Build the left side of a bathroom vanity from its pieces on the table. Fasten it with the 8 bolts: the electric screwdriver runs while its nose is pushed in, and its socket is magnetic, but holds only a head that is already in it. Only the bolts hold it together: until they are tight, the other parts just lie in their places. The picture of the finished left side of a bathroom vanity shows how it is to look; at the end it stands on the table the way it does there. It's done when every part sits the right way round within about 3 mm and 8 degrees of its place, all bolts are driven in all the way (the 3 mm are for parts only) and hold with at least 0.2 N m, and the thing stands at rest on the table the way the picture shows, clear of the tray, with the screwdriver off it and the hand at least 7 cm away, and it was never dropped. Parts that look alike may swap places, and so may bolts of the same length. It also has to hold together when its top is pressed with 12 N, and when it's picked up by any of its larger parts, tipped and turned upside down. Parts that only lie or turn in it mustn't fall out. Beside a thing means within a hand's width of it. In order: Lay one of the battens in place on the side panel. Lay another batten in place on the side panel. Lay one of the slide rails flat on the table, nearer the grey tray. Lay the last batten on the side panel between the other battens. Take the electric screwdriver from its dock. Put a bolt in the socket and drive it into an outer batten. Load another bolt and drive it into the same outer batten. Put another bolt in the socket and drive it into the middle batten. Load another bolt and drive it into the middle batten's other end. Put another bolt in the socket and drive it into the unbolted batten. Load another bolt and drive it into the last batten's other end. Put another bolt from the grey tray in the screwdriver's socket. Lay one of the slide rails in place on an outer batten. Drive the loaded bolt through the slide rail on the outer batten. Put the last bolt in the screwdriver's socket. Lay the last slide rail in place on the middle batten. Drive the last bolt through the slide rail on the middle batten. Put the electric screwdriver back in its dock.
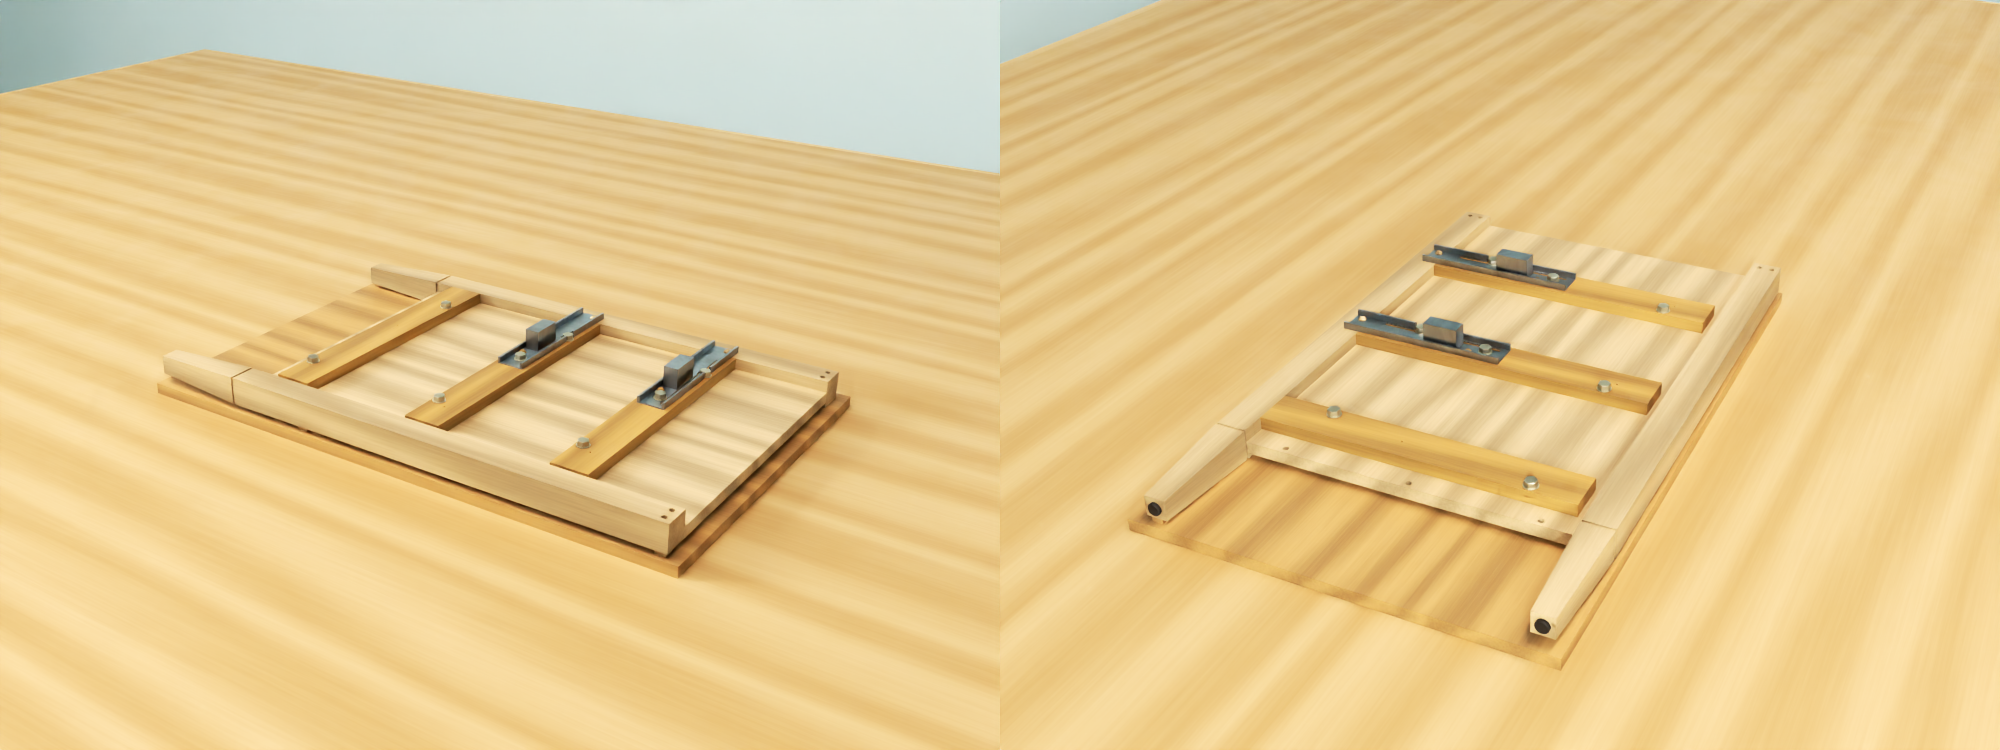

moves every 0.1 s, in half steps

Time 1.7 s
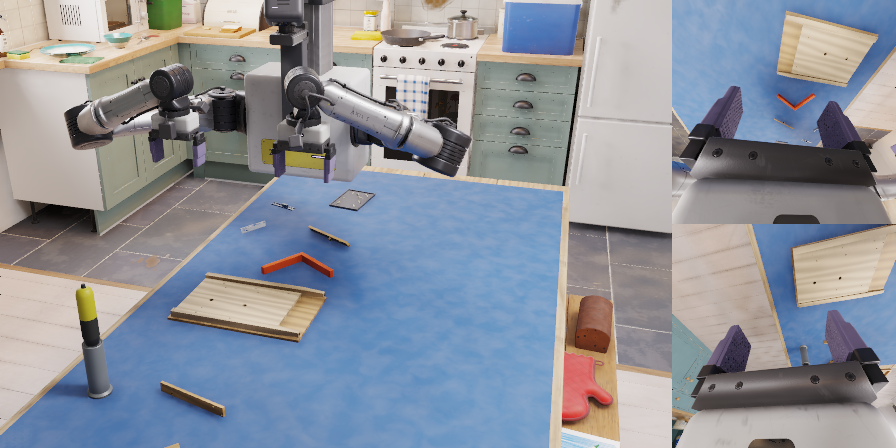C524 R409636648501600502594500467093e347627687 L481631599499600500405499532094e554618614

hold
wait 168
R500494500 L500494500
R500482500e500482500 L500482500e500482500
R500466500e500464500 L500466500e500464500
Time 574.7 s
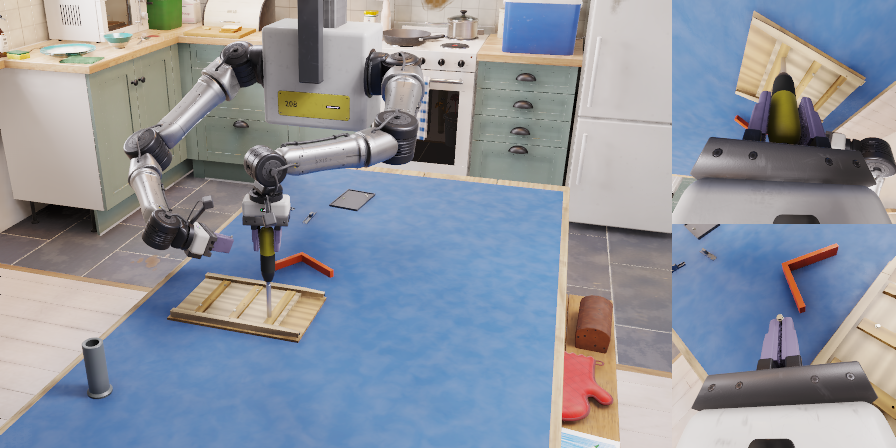C524 R433695661582541541545501410001e374654717 L460672600498600497400498506032e532621645

hold
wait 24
R502500499 L504508500498500501500
R512502493500504500500 L515504504497500508500
R526504484499510503500 L528504510496500515500
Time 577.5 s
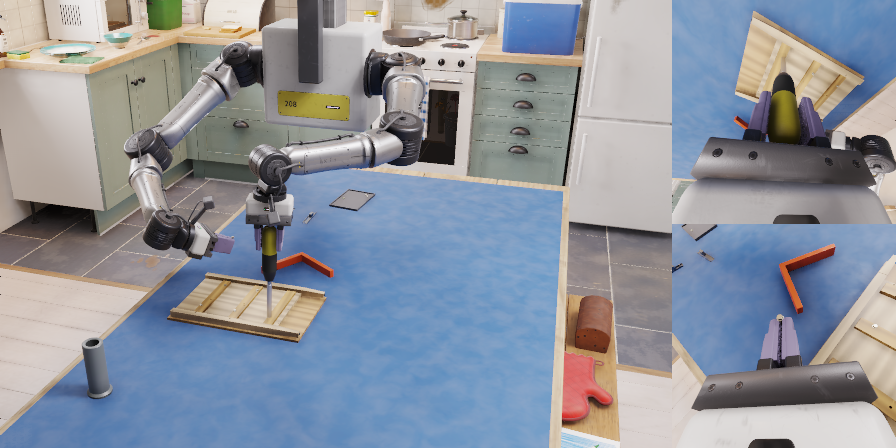C524 R435695659582541539542502409001e375654717 L462672601494600496400494506032e535622644

R545508472498520505500 L544506512493500525500
R558510462498526505500 L553510512492500532500
R572512454499532503500 L556512513493500534500
R578512449498536501500 L551512513492500532500
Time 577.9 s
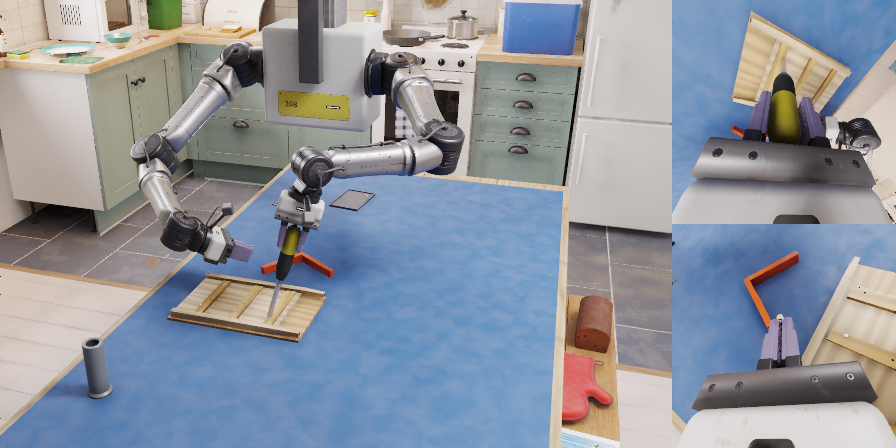C524 R448698651587544521523502403001e379657715 L472673603469594490405469507032e558628646

R577512447500536500500 L541512510493500525500e580520520
R574510449499534498500 L529510507494500518500
R564508455498530496500 L517502504499500509500
R549506466500524496500 L510492502
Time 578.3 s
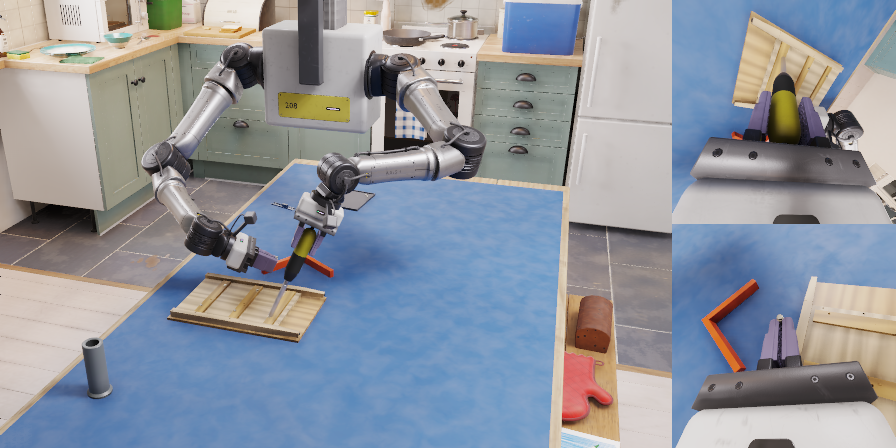C524 R463700641591542501500502400001e386662712 L478674604458590488409458508032e571632650

R533506475500516496500 L507478501
R521502482499510498500 L509464507499500498500
R509502492499506498500 L501448528502500488500
L485438552505500481500
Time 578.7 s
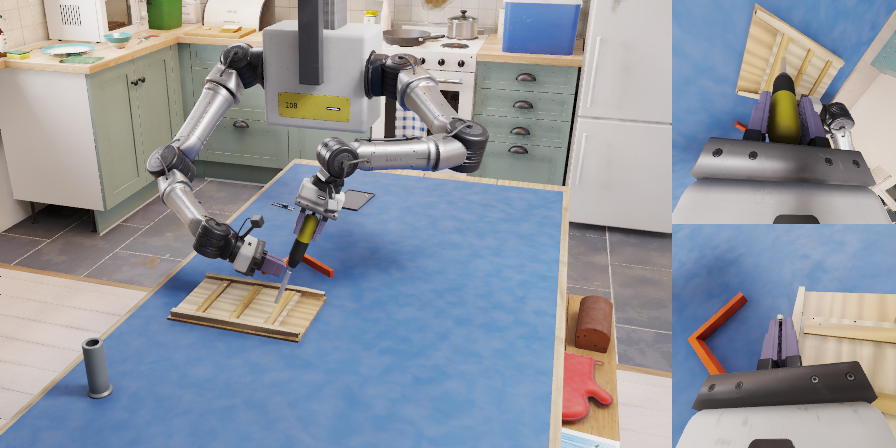C524 R467700638591541495493501400001e390663711 L479667607462592488408462508032e573628649

R498500501500500500500 L470434567505500476500
L466434573505500472500e449448478
L466436578508500468500
L464440579508500468500
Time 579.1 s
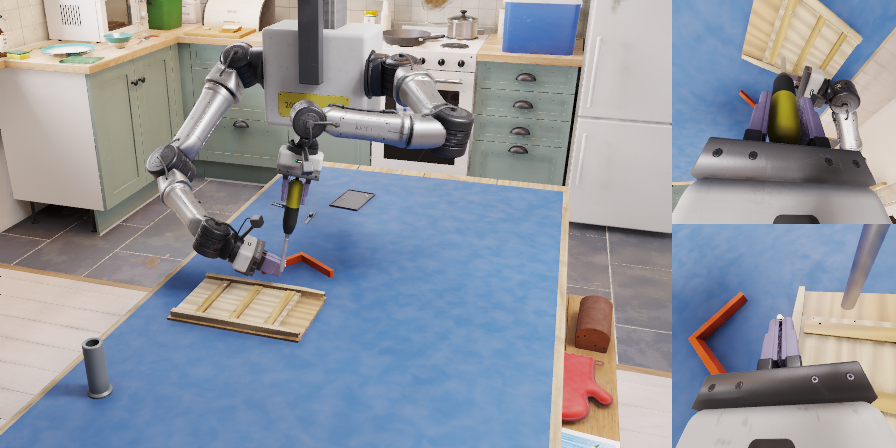C524 R467700638591541495493501400001e390663711 L472652625484599494401485506032e562618645

L466450573508500473500
L473464559506500478500
L485490535503500486500
L491510515501500493500
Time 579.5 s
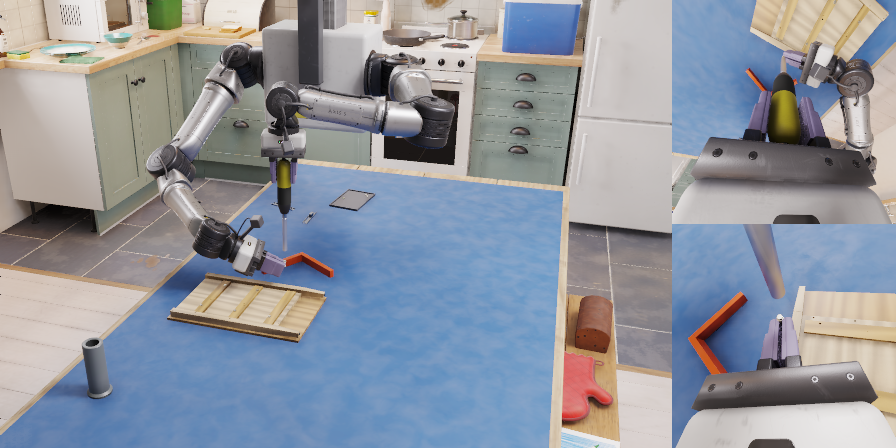C524 R467700638591541495493501400001e390663711 L468647635498600496400498506032e551612643

L497512503
hold
R501500497
L500498500
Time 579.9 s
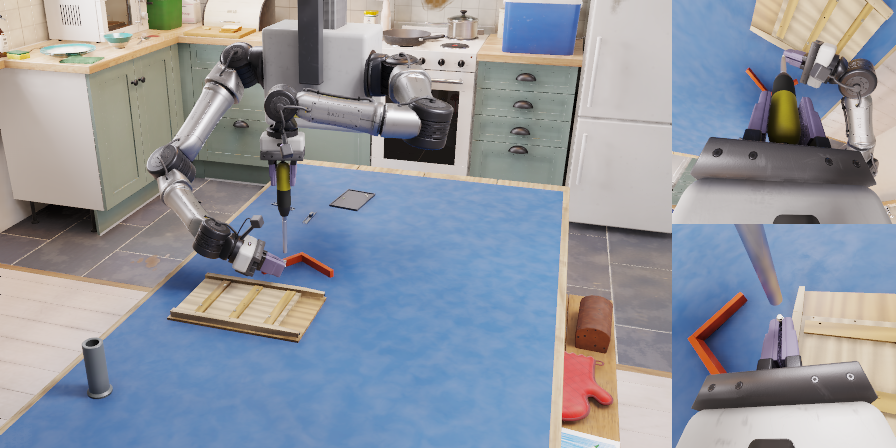C524 R467700637591541495493501400001e390663711 L468649636499600497400499506032e550612643

hold
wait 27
L500500500
L500508500
L498516501
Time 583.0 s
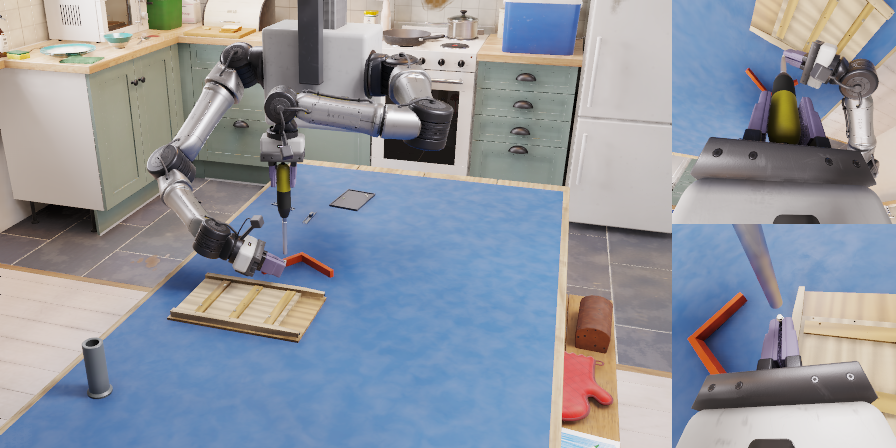C524 R467700637591541495493501400001e390663711 L468650636499600497400499506032e550613643

L498518501
L500516500
L500512500
R500498500 L500508500
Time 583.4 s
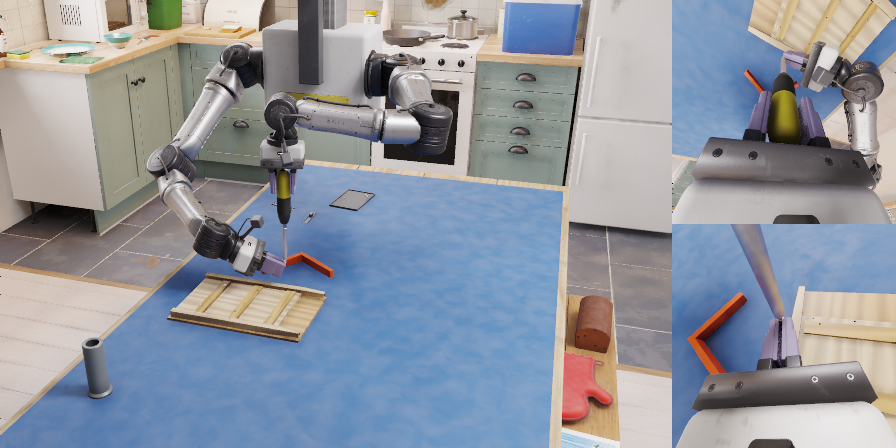C524 R467700637591541495493501400001e390663711 L468654636499600497400499506032e550615643

L500506500
L500504500
L499502498
hold
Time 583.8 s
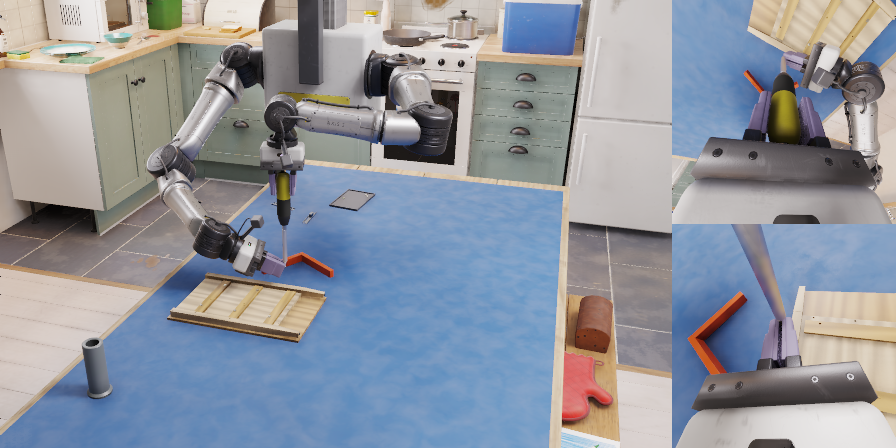C524 R467700638591541495493502400001e390663711 L467655636499600497400499506032e550616643

L502500499
hold
L503500501
L499500503
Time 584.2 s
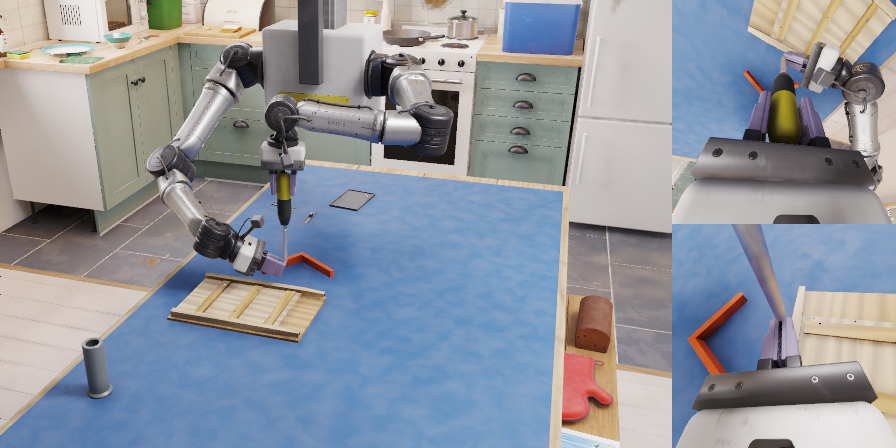C524 R467700638591541495493501400001e390663711 L468655636499600497400499506032e551616643

L497500503
L496500500
L497500497
L498498496
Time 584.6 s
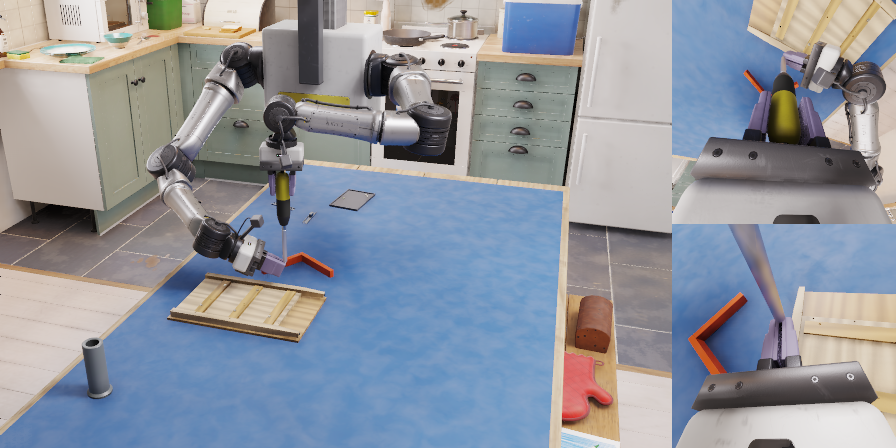C524 R467700637591541495493501400001e390663711 L467655636499600497400500506032e550616643

L500498496
L500498496
hold
hold
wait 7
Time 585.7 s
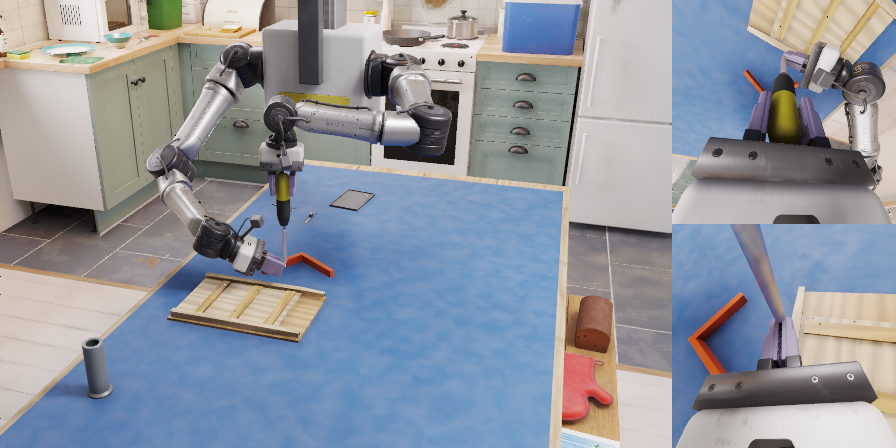C524 R467700637591541494493502400001e390663711 L467655636499600498400499506032e550616643

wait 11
L502498499498498501500
L502498499498490501500
L500496500498482501500e502492499
L500496500497478499500
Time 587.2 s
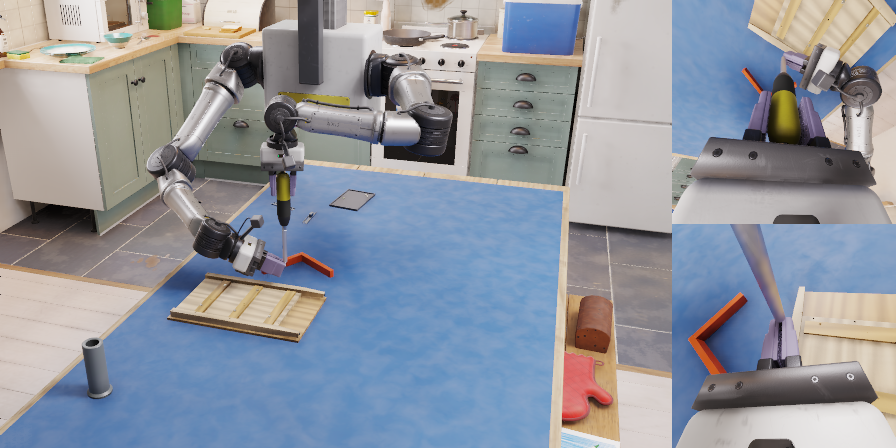C524 R467700638591541495493502400001e390663711 L468655636499600498400499499032e550616643

L500496500498478501500
L500498500498478501500
L500498500498478501500
L499498498498486501500
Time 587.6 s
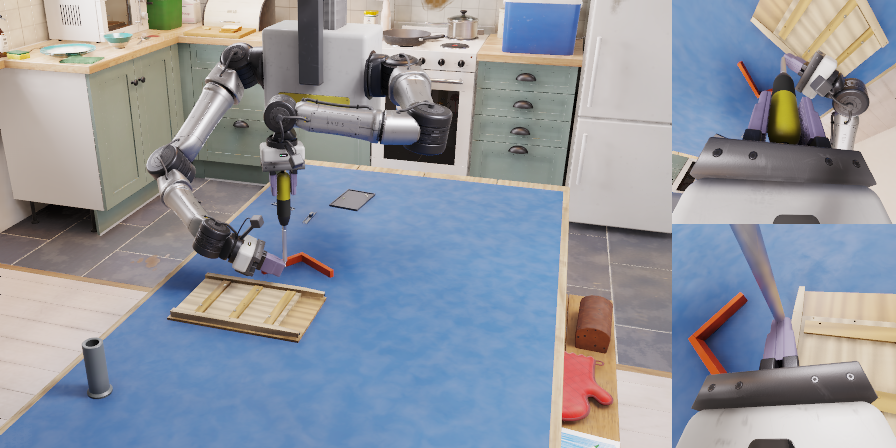C524 R467700638591541495493501400000e390664711 L468655636500600497401499484032e550615643

hold
hold
hold
hold
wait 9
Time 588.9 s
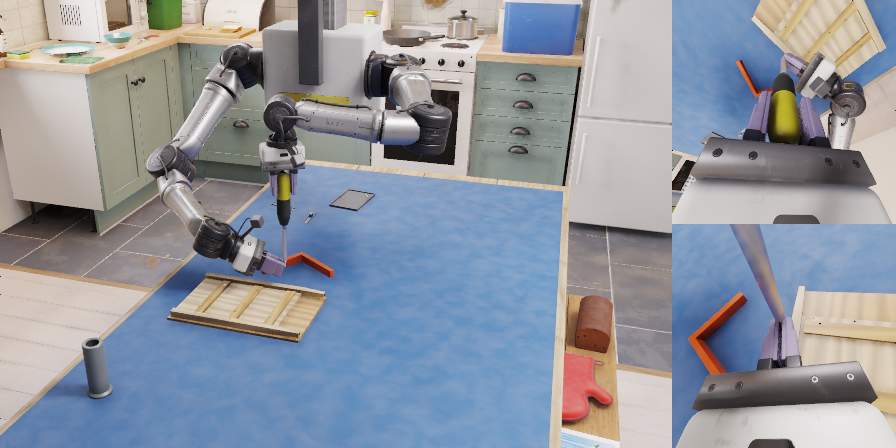C524 R467700637591541495493502400001e390663711 L468655636500600497402499480032e550615643

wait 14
R500500500500500500514
R500500500500500500508
hold
hold
hold
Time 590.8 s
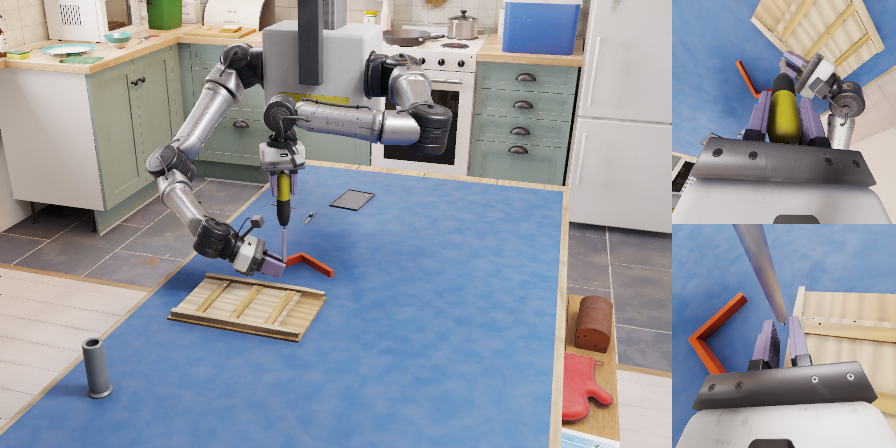C524 R467700638591541495493502400010e390663711 L468655635500600496402499480032e550616643

hold
R497502499
R487504501501500502500 L502488499
R476506504503502503506 L504480494502504499500
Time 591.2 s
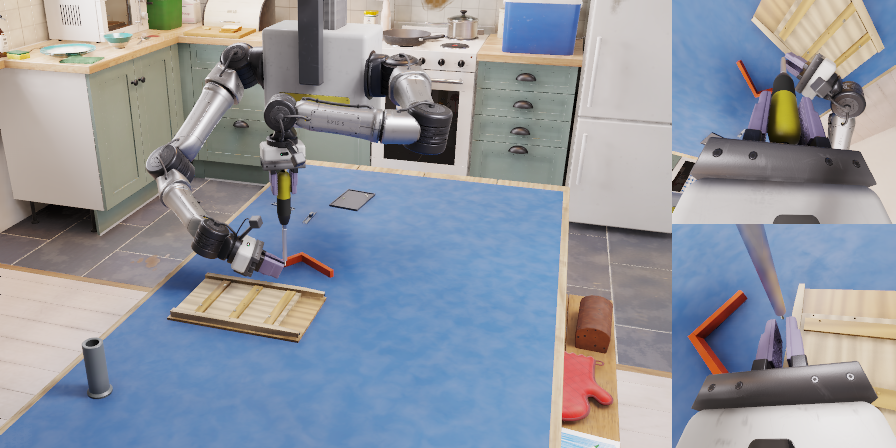C524 R466701638591541495493502400009e390663711 L468654635500600497402499480032e550615643

R454506515511508515500e459474511 L508496473500518500500
R433504527520512526500 L514522451500530500500
R417500534526518535500 L514536446500532500500
R411500540527522538500 L513538453498528501500
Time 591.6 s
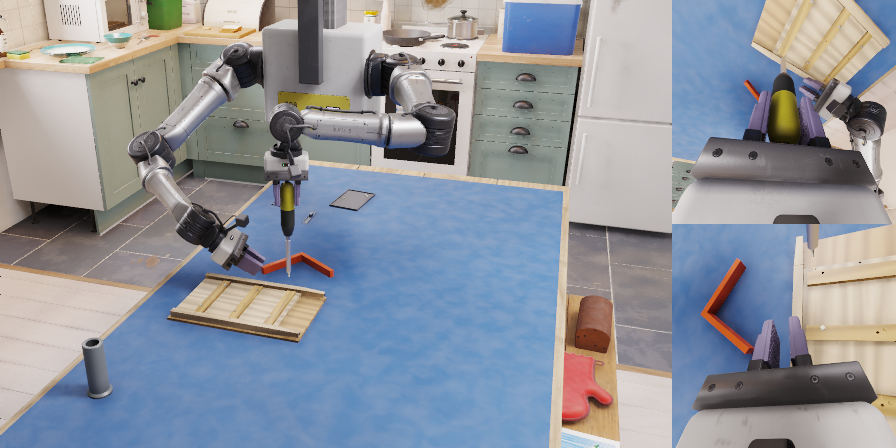C524 R451701644579560493480515403015e377655715 L470658626499600497400499501032e552616643

R410498543527524538500 L508532473498518501500
R407498542525528539500 L502524490
R407498542524530540500 L500512500
R407498542521530539500
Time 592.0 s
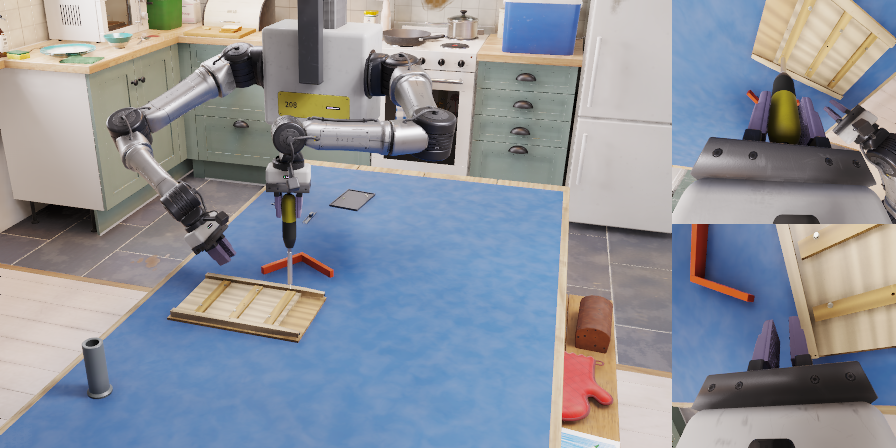C524 R431701653557582491454522414015e363641721 L471663624498600496400499506032e553619644

R406498540518532538500
R406498540517534539500
R408496539513534540500e467452529
R410496539509534537500
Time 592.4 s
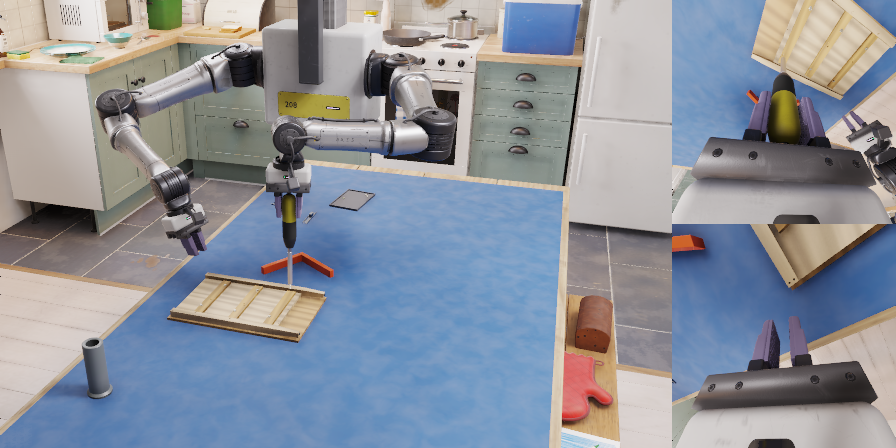C524 R413701661532594490432516429015e354630728 L471663624498600496400499506032e553619644

R419496535508532534500
R433496531506526528500
R452498521502518521500
R468498512501512513500
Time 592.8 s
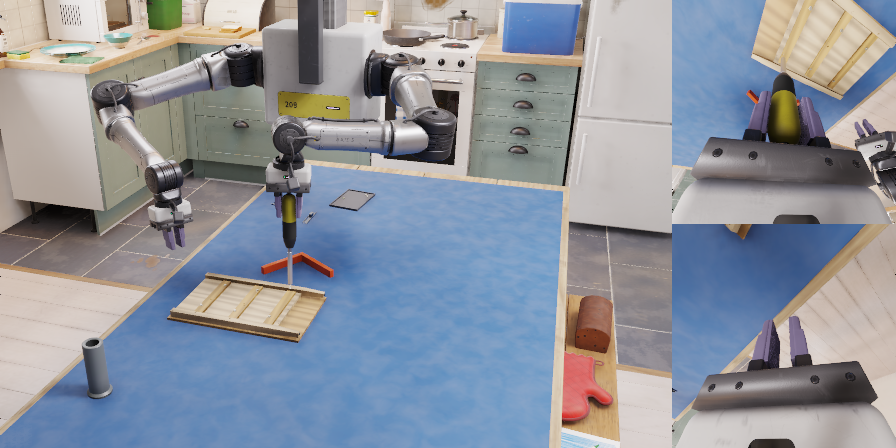C524 R398700668509599489417502444015e350625734 L471663624498600496400499506032e553619644

R485498504501506506500
hold
hold
hold
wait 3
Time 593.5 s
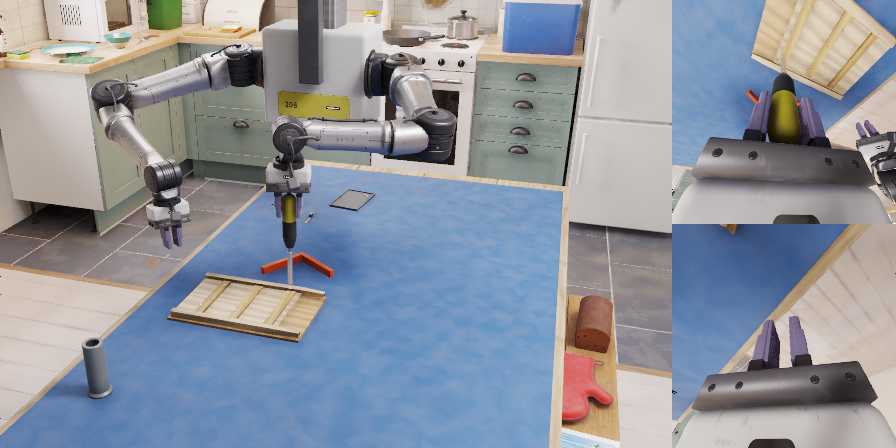C524 R396700668506599489415500447015e349625735 L471663624498600496400499506032e553619644

hold
hold
hold
R500500500
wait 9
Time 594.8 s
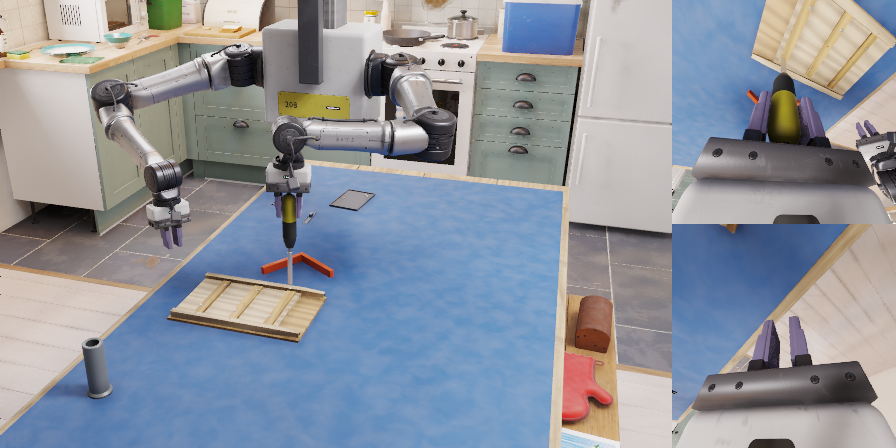C524 R396700668506599490415500447015e349625735 L471663624498600496400499506032e553619644

hold
hold
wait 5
L499502498
L501510497
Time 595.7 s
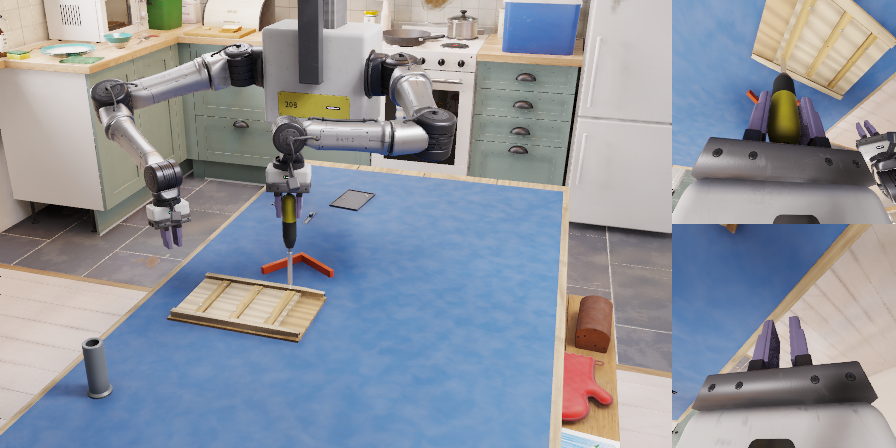C524 R396700668506599490415500447015e349625735 L471663624498600496400499506032e553619644

L501516497
L500516500
L500512500
L500508500
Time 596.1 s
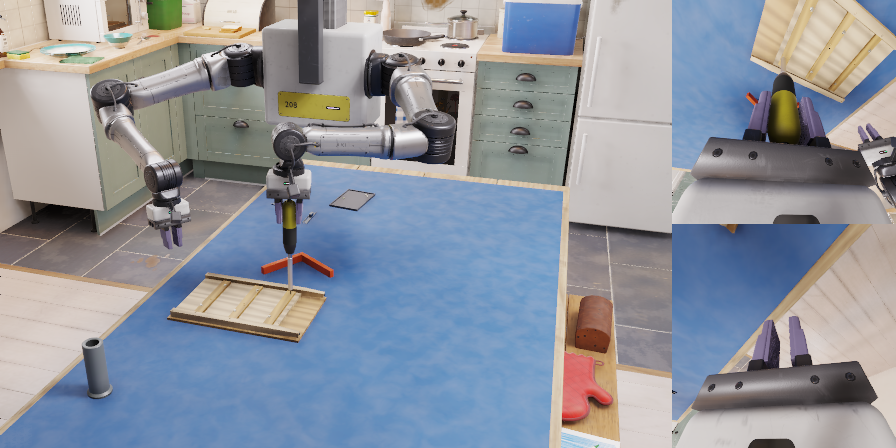C524 R396700668506599490415500447015e349625735 L471667623498600496400499506032e553621644

L499506498
L499504498
L500504500
L501506502
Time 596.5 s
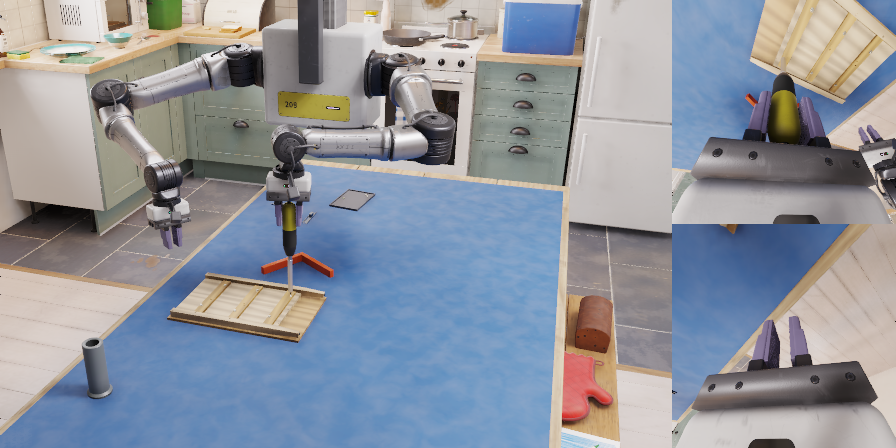C524 R396700668506599489415500447015e349625735 L471668623498600496400499506032e553621644

hold
L500506500
L500506500
hold
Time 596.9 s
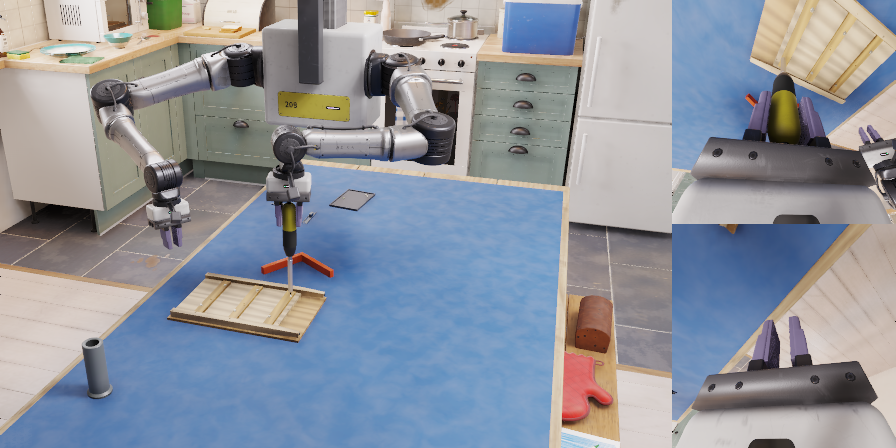C524 R396700668506599489415500447015e349625735 L471668623498600496400499506032e553622644

hold
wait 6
L501502502
L501496502
L501496502
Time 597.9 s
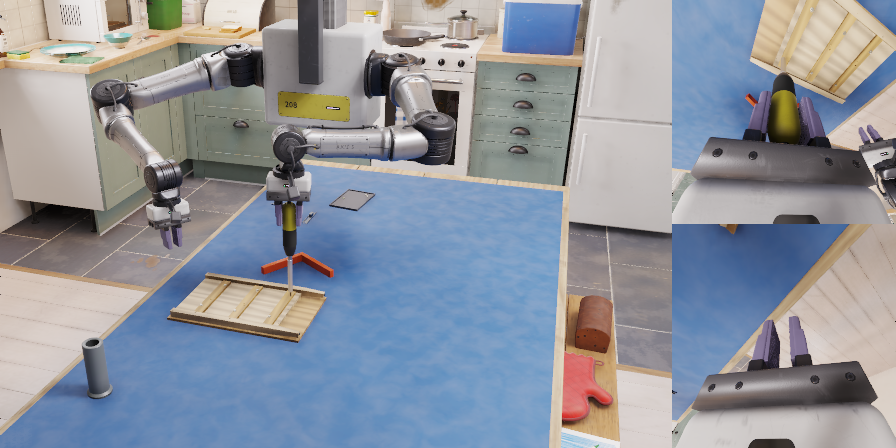C524 R396700668506599489415500447015e349625735 L471668623498600496400499506032e553622644

hold
L500496500
hold
L500498500
hold
L499500498
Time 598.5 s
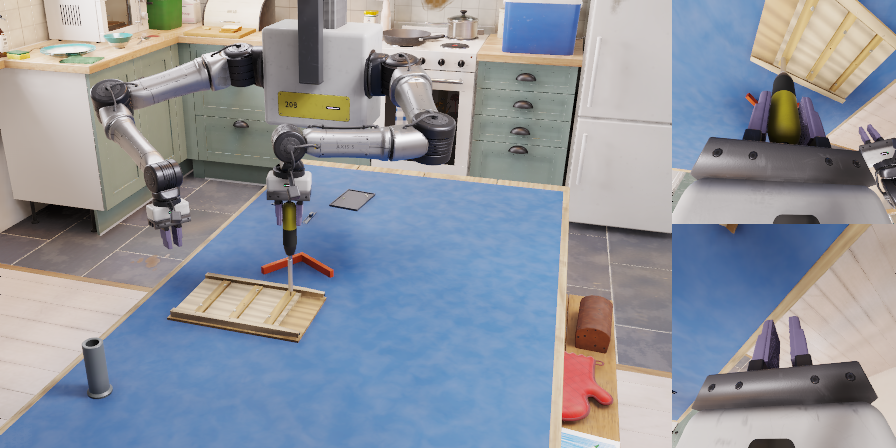C524 R396700668506599490415500447015e349625735 L471668624498600496400499506032e553622644

L499502498
L499502498
hold
hold
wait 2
